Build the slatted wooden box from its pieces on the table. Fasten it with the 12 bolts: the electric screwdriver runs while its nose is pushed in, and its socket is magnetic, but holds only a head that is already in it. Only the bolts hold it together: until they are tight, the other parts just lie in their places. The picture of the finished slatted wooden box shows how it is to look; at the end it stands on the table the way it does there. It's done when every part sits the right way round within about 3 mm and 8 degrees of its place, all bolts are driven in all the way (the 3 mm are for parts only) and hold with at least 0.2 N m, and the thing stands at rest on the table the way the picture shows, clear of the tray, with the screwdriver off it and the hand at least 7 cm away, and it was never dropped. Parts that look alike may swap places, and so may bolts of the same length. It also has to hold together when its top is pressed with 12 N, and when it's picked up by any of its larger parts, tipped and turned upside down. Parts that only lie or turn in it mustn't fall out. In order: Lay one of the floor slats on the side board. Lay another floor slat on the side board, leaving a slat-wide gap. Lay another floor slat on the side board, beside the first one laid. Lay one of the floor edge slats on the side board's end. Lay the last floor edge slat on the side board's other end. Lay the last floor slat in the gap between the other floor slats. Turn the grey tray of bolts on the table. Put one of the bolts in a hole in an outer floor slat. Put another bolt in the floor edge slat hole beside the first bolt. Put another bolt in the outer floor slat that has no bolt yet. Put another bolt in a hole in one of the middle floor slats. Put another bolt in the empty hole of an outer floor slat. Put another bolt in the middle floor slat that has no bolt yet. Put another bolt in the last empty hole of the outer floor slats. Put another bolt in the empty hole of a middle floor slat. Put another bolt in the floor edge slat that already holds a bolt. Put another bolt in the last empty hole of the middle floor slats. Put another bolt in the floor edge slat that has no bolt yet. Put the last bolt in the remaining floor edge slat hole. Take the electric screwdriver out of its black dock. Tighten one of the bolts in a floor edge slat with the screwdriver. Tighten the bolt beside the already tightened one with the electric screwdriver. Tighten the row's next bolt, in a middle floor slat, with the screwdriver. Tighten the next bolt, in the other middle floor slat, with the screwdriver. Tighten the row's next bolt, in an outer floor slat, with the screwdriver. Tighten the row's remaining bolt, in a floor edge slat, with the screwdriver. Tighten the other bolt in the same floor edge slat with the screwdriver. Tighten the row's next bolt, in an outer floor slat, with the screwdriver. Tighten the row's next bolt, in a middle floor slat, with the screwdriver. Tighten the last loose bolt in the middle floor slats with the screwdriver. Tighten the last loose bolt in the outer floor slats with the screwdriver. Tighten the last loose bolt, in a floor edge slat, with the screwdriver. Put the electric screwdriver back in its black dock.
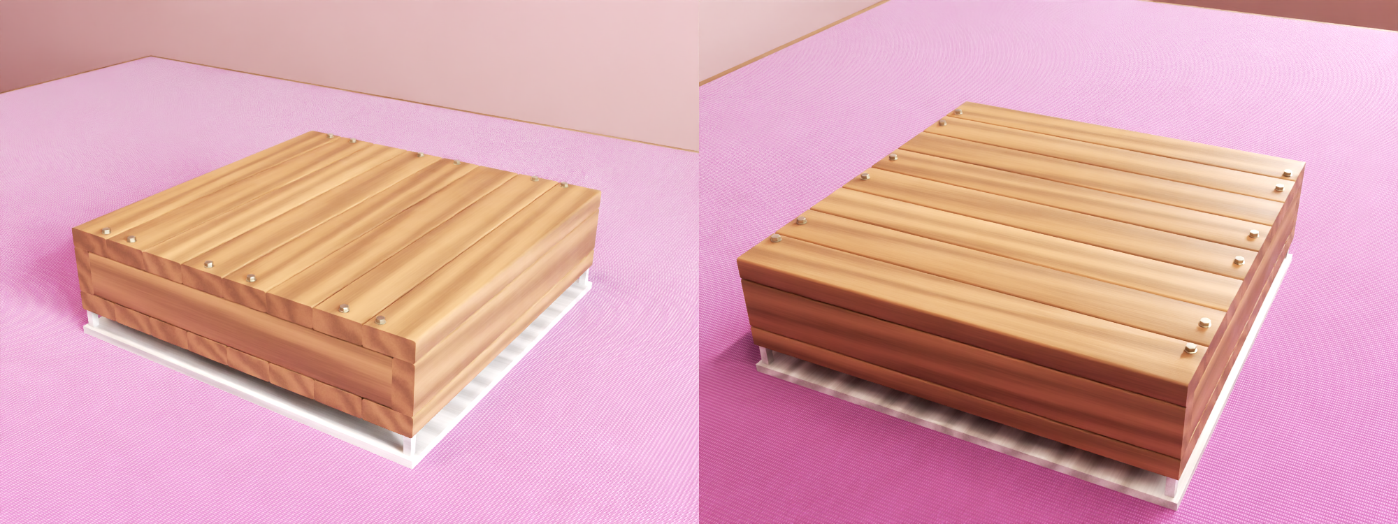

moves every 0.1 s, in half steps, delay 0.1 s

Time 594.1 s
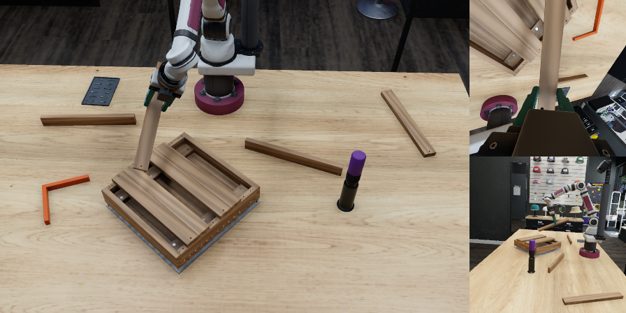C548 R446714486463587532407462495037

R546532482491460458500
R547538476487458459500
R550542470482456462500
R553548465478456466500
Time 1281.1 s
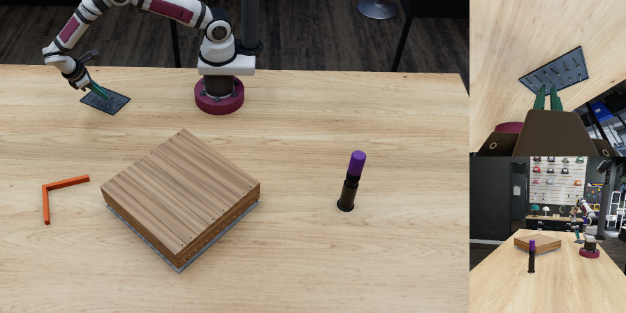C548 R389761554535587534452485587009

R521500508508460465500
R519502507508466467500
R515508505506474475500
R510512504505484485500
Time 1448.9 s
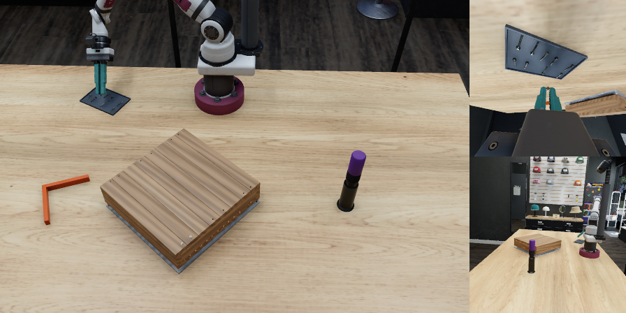C548 R387755550502572431598484486006

R573452430514484444500
R574460428522484443500
R574462428529486448500
R573464430539488454500
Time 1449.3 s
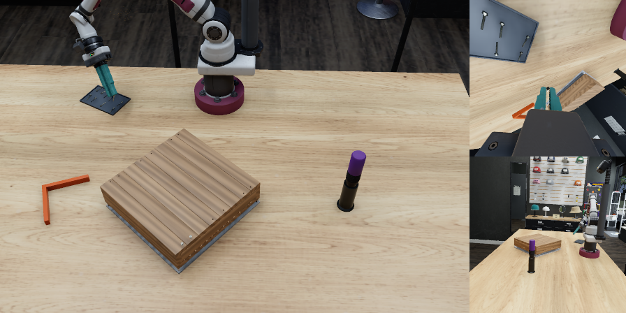C548 R402745534538573443585449491006

R571470429546490459500
R572474427551492464500
R573476430555494473500
R573478432558494482500
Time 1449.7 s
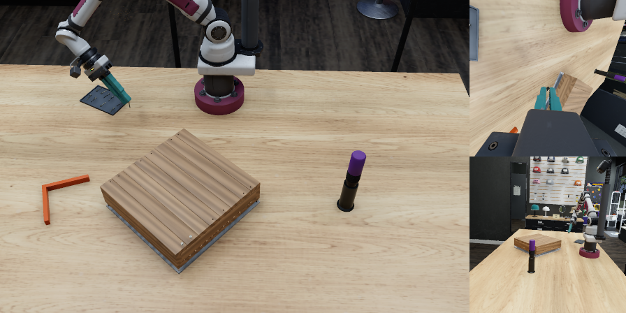C548 R418739519561575473570434474006

R573480432561496490500
R573484434561498499500
R570488435561500509500
R570494435560502517500
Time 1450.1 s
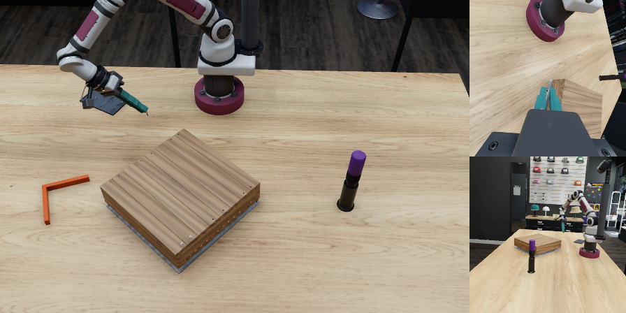C548 R433735505564576510569450448006

R568502435557504524500
R563510440550504527500
R551522452538504525500
R536532466525504521500
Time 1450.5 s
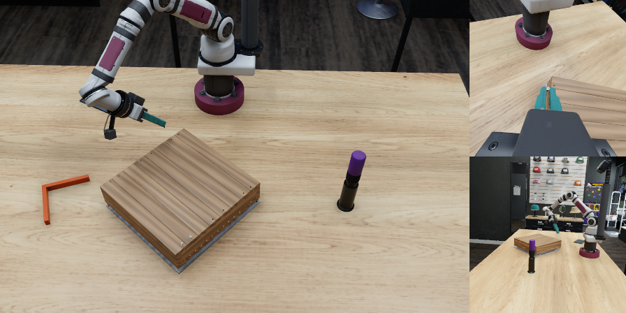C548 R447736492550577541574487434006

R519530483512504512500
R505522493
R500512498
hold
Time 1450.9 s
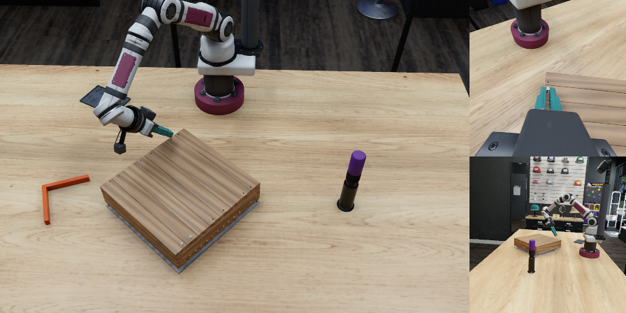C548 R450741489545576546573499432006

hold
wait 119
R500504500
R500508500
R500508500
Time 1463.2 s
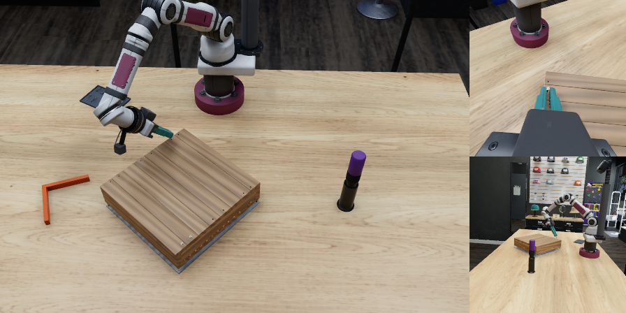C548 R450742489545577546573498432006

hold
R500504500
hold
R500504500
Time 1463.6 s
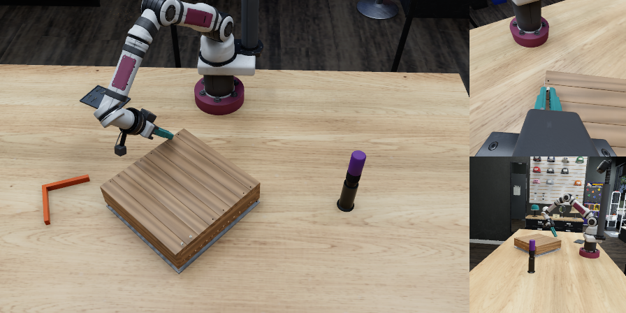C548 R450743489545577546573498432006

hold
R500502500
R500502500
R500502500
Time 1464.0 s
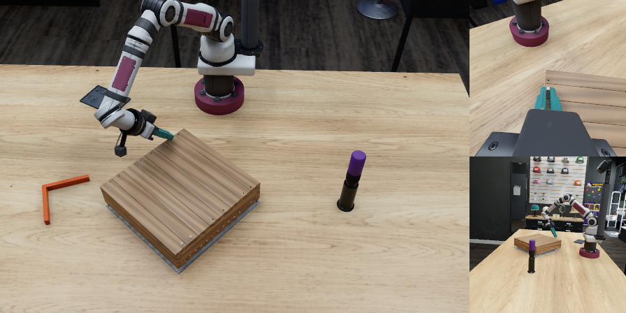C548 R450744489545577546573498432006

R500504500
R500506500
R500506500
R500506500
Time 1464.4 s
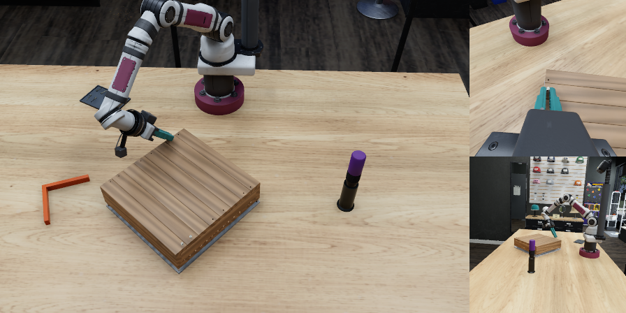C548 R450744489545577546573498432006

R500508498
hold
R500502500
hold
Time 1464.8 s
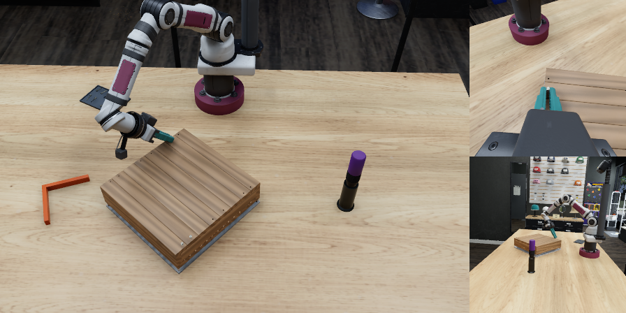C548 R450746488545576546573498432006

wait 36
R500500500500500500515
R500500500500500500506
hold
hold
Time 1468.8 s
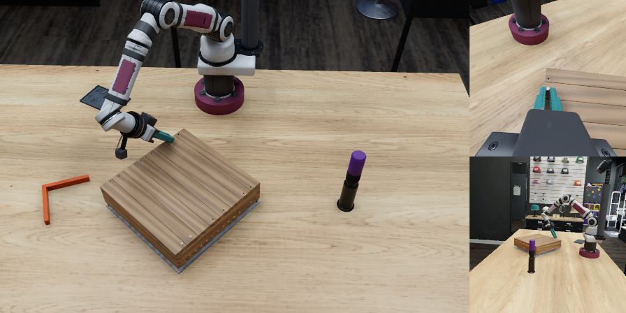C548 R450746488545577546573498432015

hold
hold
hold
hold
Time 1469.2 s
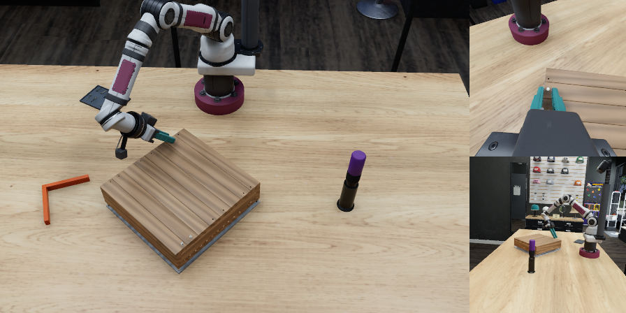C548 R450746488545577546573498432012

hold
hold
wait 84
R500488500
R500472502
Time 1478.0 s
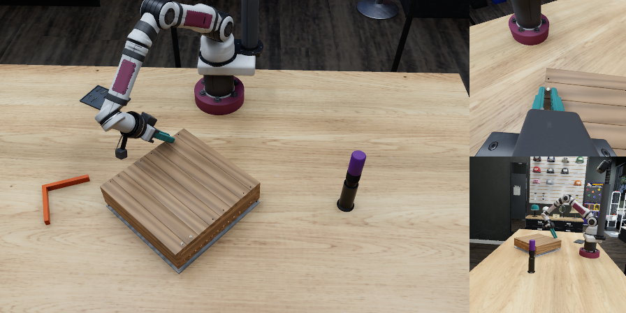C548 R450746488545577546573498432012

R488460512492500490500
R471454527477500480500
R454462541464502473500
R444476551454502472500
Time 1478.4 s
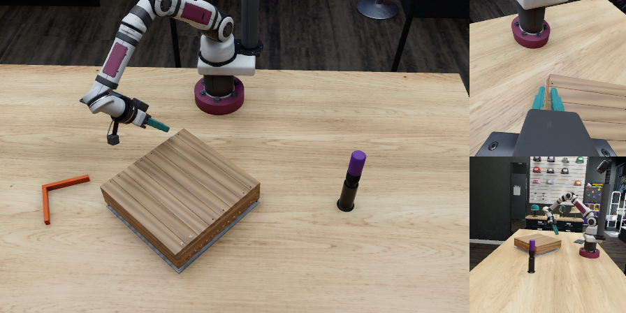C548 R446737493552577537572483433012

R439488556450504475500
R439496560447504480500
R439502560443506488500
R437506560442508496503
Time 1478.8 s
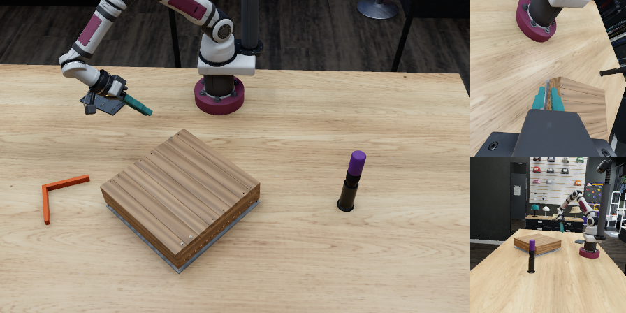C548 R433735505566575505564447444012

R436508562442512506500
R436512562445514513500
R434516562448514521500
R432518563450516528495
